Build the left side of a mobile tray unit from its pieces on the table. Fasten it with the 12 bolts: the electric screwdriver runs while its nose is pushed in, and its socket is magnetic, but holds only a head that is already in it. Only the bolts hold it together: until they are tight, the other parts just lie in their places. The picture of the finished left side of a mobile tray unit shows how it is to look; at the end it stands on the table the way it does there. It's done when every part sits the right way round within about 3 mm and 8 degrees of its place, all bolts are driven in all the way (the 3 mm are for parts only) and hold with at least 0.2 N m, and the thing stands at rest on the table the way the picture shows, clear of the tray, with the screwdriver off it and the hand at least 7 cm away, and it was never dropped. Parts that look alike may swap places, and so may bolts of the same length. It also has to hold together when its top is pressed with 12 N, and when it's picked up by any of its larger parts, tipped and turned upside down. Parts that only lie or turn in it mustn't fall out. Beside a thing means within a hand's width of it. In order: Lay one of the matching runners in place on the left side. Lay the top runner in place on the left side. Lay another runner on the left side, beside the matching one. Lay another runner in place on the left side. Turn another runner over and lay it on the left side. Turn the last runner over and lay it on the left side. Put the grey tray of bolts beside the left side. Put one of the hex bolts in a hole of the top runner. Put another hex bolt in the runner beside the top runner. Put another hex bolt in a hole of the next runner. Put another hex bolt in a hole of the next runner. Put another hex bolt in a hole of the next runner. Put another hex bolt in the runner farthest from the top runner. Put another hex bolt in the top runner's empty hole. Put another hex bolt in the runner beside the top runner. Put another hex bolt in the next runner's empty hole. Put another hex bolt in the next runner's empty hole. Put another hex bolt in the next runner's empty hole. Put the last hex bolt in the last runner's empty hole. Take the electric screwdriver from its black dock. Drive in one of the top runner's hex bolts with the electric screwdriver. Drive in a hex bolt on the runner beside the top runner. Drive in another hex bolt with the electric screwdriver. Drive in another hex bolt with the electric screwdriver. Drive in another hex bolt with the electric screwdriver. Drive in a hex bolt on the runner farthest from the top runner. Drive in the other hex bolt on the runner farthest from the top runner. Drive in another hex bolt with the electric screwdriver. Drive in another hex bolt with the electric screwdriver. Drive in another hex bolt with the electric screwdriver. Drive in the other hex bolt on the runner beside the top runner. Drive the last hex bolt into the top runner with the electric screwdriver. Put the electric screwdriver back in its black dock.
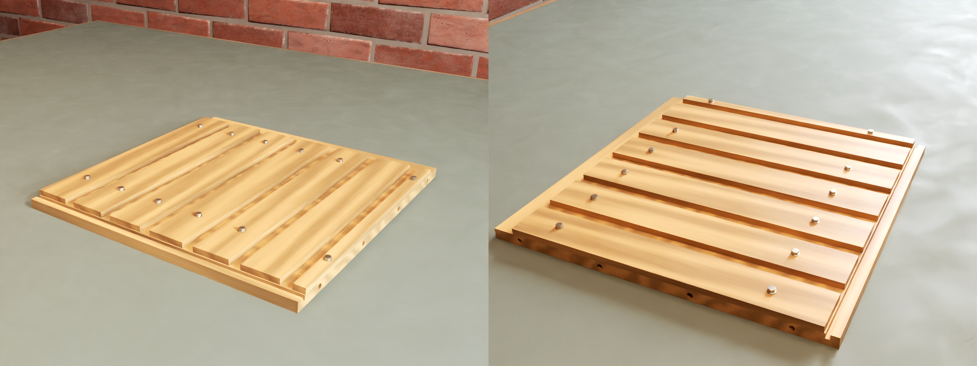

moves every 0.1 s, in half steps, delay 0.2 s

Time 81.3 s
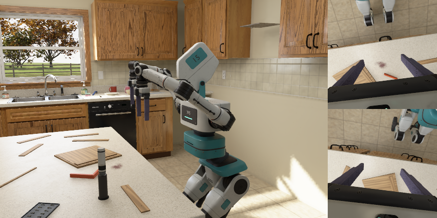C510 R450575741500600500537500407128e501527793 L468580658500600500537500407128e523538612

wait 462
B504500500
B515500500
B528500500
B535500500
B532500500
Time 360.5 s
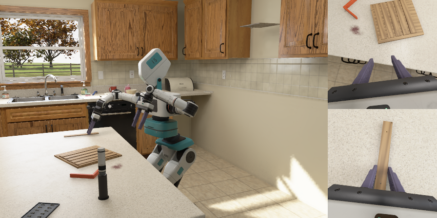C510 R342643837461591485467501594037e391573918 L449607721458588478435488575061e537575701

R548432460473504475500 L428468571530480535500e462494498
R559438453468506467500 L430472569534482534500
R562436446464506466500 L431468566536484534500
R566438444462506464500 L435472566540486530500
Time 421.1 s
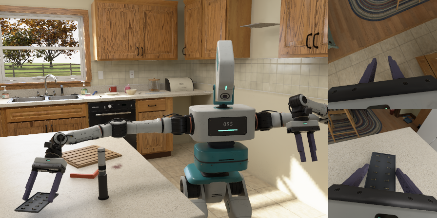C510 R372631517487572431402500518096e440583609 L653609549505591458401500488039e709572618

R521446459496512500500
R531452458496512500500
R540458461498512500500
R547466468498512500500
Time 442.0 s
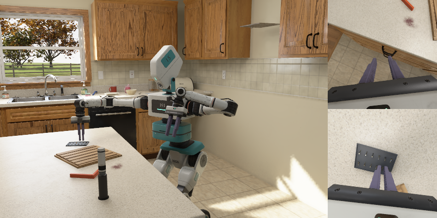C510 R348642766502600491599499515011e388581835 L506609664474591467422500562039e595571674

hold
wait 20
R500504500
R500510502
R500518504
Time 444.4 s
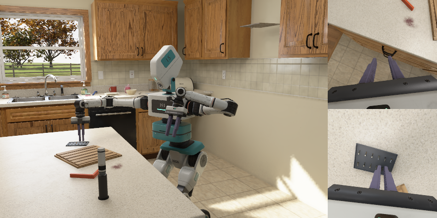C510 R348643766502600491599499515011e388581835 L506609664474591467422500562039e595571674

R500524504
R500522502
R500514500
R500508500
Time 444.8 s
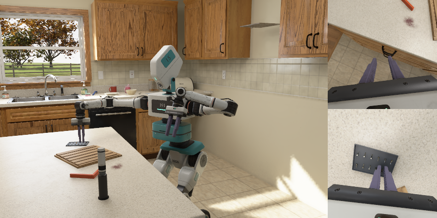C510 R348647767502600492599499515011e388583835 L506609664474591467422500562039e595571674

R500506500
R500504500
R500504500500500500489
L500500500
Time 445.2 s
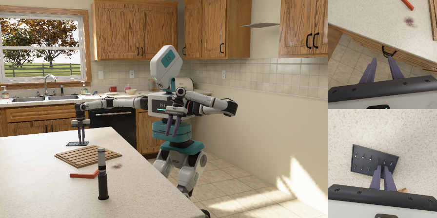C510 R348648767502600491599499515011e388583835 L506609664474591467422500562039e595571674

hold
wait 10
R502500502
R502492502
R502480496500496502500
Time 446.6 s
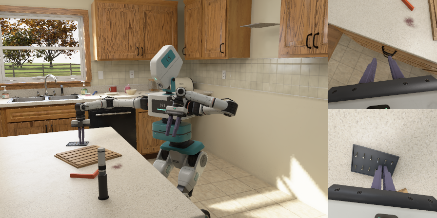C510 R348648767502600491599500515006e388583835 L506609664474591467421500562039e595571674

R504464483499488508500
R508460465500476516500
R516470444501458526500
R521482425500444532500
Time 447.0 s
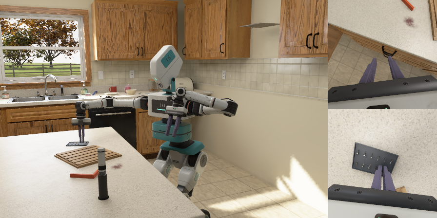C510 R349643765498600491598504521006e388581835 L506609664474591467422500562039e595571674

R526488414498436538500
R530492412499432540500
R531494408499432540500
R531494408497432541500e497498476
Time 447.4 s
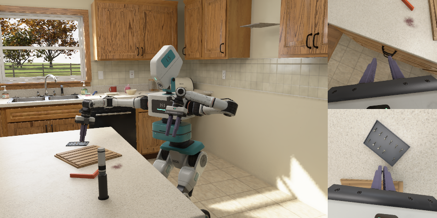C510 R354639748477596486575527561006e387581829 L506609664474591467421500562039e595571674

R531492408497432541500
R533490405497432541500
R535492405499432540500
R537490405499430540500
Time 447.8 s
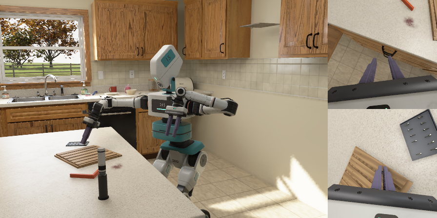C510 R361637727460586468523544587006e386582823 L506609665474591467422500562039e595570674

R537490407497430541500e499504476
R537490407497432541500
R539488405497432541500
R541492407499432540500
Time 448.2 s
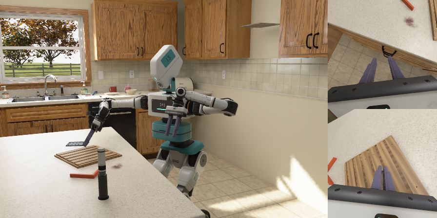C510 R369636706458572444461542582006e386583817 L506609664474591467421500562039e595571674

R542492409499432540500e502496464
R542492411499434540500
R540494413496436537500
R535502421498444532500e508480447
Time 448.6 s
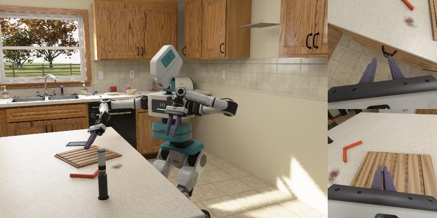C510 R378633685473560425415522548006e387583808 L506609664474591467422500562039e595570674

R523510439499462524500 Le500504500
R511516458500478514500
R501518476498490504500
R499510488
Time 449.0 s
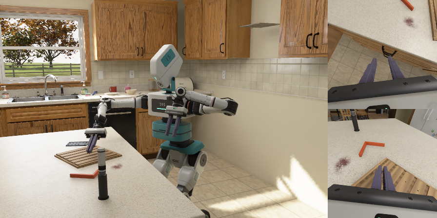C510 R386635669489555417401501514006e389581797 L507610665474591467421500562039e595571674

hold
hold
hold
hold
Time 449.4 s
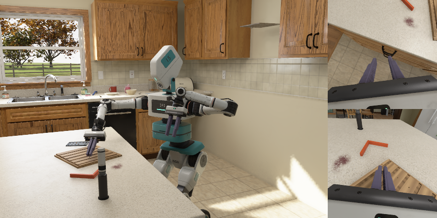C510 R386637667491554417401501511006e389582796 L506609664474591467422500562039e595571674

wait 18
R499502492e503492490
R499502474
R499502458
R498504450
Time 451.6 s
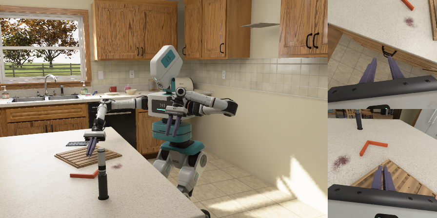C510 R385637665491554417401501511006e390580793 L506609665474591467422500562039e595570674

R496504452498500502500
R496506466
R498508482
R499508490
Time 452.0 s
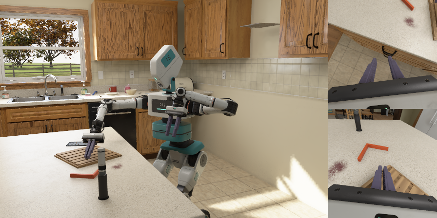C510 R385638655491554416401500511006e394582783 L506609664474591467421500562039e595570674

R499508494
R500508496
hold
R500502498
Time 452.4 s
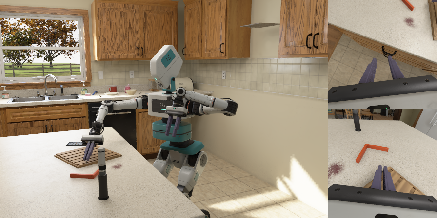C510 R385640653490554416401500511006e395583781 L506609664474591467422500562039e595570674

R500502498
R500502498498500500500
R500502498496500500500
R500500500492500501500
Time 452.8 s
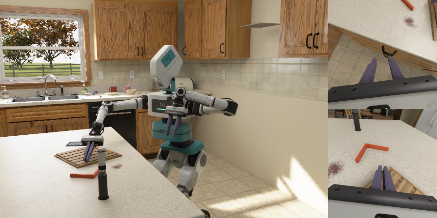C510 R385641652490554416401500511006e395583781 L506609664474591467422500562039e595570674

R502500500486500500500
R502502502480500500500
R502502504476500503500
R503504506478500503500
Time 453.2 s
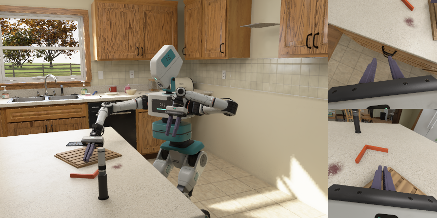C510 R385640652490546412401500512006e394591785 L506609665474591467422500562039e595570674

R501506506482500500500
R501506506486500500500
R501508506492500501500
hold
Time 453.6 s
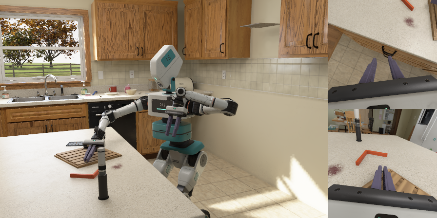C510 R385640653489530405401500512006e395608792 L506609664474591467422500562039e595570674

hold
hold
hold
hold
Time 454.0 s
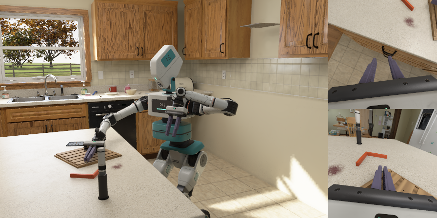C510 R385640654489527404401500512006e396610792 L506609665474591467421500562039e595570674

R500504500
R500498500504500500500e494492499
R502496498516500498500e486458487
R502498496530498497500
R500500496536498496500
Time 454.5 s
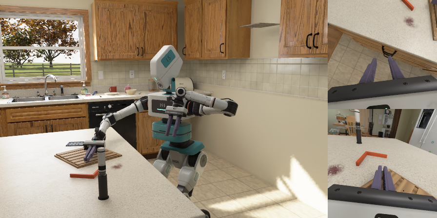C510 R385640653489533406401500512006e394606791 L506609664474591467422500562039e595571674

R494504499534502496500e503406457
R496504500524502499500
R500504500510500499500
hold
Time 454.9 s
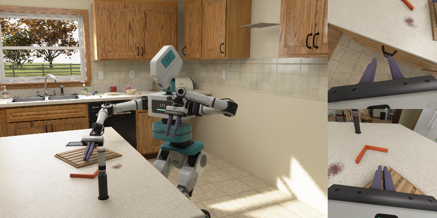C510 R385640653490553416401500512006e394587783 L506609664474591467421500562039e595571674

R500502496
R502502496
R502502496498500500500
R500502498494500501500
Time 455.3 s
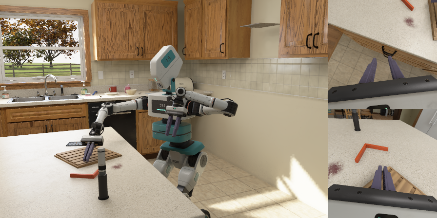C510 R384640652490554416401500512006e394587782 L506609664474591467422500562039e595571674

R500502500488500501500
R500502504482500502500
R503502506478500503500
R503504506478500501500
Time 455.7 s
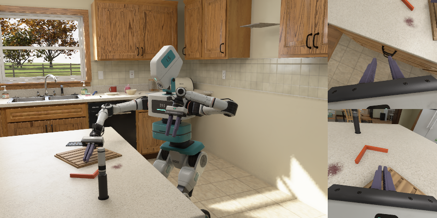C510 R384640652489546412401500512006e394592785 L506609664474591467422500562039e595571674

R501504506480498500500
R503506506486498502500
R502508504490500501500
R500508504
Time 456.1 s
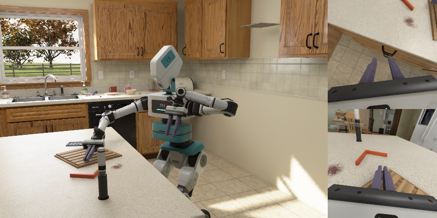C510 R385640653489531405401500511006e395607791 L506609665474591467422500562039e595571674

hold
R500510502502500500500
hold
hold
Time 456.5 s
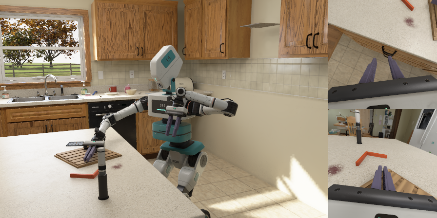C510 R385640654489528405401500511006e396610792 L507609664474591467421500562039e595571674

hold
R500508502
R500502502
R500496500508500499500e496482496
R504492496520500498500
R505498493534500496500
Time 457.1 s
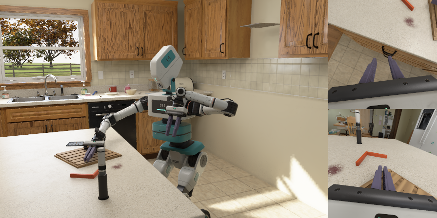C510 R385640654489529405401500511006e395609792 L506609664474591467422500562039e595571674

R500504496538500496500
R496504500532500496500
R500504502
R502504500
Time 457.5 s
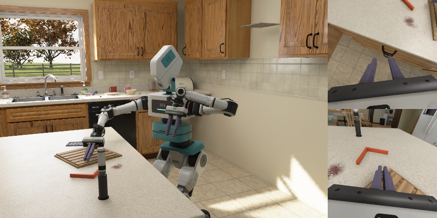C510 R385640653490550414401500511006e394590784 L507609664474591467421500562039e595571674

R500504498
R500502496
R502502496
R502502498498500500500
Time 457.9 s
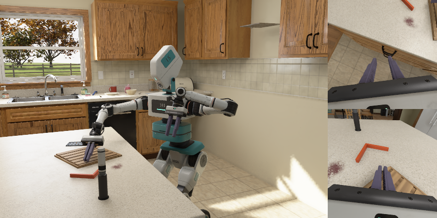C510 R385640653490553416401500511006e394589783 L506609664474591467422500562039e595571674

R500502500492500501500
R500504500486500502500
R502504502480500500500
R502504504478500501500
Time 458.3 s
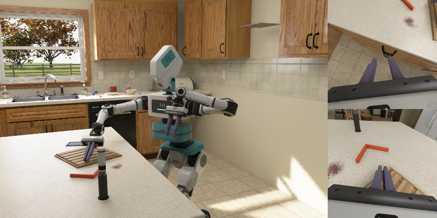C510 R385640652490550414401500512006e394592785 L506609664474591467422500562039e595571674

R503506506480498500500
R505506505484498502500
R504508504488500501500
R502510504492500499500
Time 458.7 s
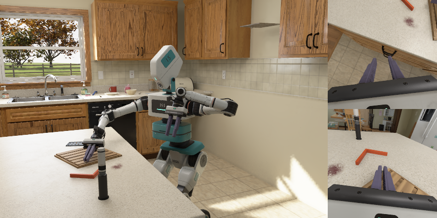C510 R385640653489534407401500511006e395606791 L506609665474591467422500562039e595571674

R502510504496500498500
hold
hold
hold
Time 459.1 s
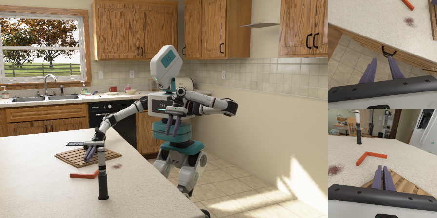C510 R385640654489527404401500512006e396611792 L507609665474591467421500562039e595571674

hold
R500508502
R500500500
R500496500510500499500e491472493
R500496496524500497500e483432478
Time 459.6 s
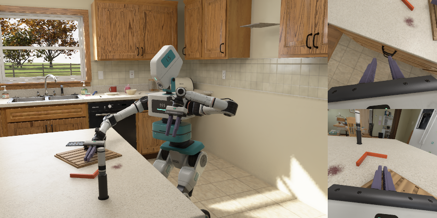C510 R385640654489528405401500512006e396611792 L506609665474591467421500562039e595571674

R498500496534500496500
R496504498538500498500
R496504500530500499500
R500504500
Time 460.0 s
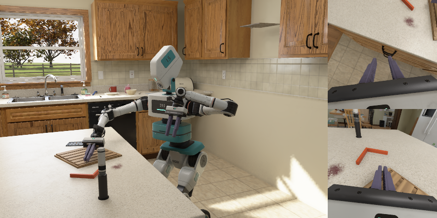C510 R384640653490548413401500512006e394594786 L506609664474591467421500562039e595571674

R500504498
R498504496
R500502496
hold
